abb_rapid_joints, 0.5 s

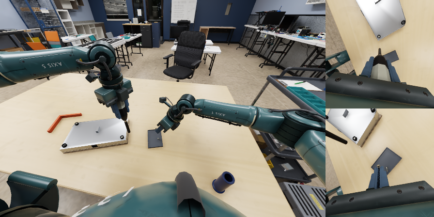R joints 78 17 -91 92 -93 55 6, 437 92 93, -1 52 -85, 92 -33 -21, 3. L joints 109 56 -98 117 -77 93 128, 393 225 231, 0 0 -100, 93 -38 0, 33. Torso joints 346. Base. Head 10 41. Camera 113 15 522, 74 13 -66, 17 -98 0
T_ROB_R: MoveAbsJ [78.1,17.1,-91.4,92.3,-92.6,55.5,5.8], vmax, fine, tool0;
T_ROB_R: g_MoveTo 3.2;
T_ROB_L: MoveAbsJ [109.4,56.4,-97.8,117.1,-76.7,92.5,128.1], vmax, fine, tool0;
T_ROB_L: g_MoveTo 33.0;
Set_torso [346.1];
Set_base [0.0,0.0,0.0];
Set_head [10.0,40.9];

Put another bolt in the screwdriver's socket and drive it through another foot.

T_ROB_R: MoveAbsJ [58.2,32.6,-71.9,95.9,-62.7,53.0,-53.6], vmax, fine, tool0;
T_ROB_R: g_MoveTo 4.9;
T_ROB_L: MoveAbsJ [114.1,39.0,-92.4,112.0,-67.9,94.8,131.2], vmax, fine, tool0;
T_ROB_L: g_MoveTo 0.0;
Set_base [0.0,-0.1,0.0];
Set_head [9.8,40.9];
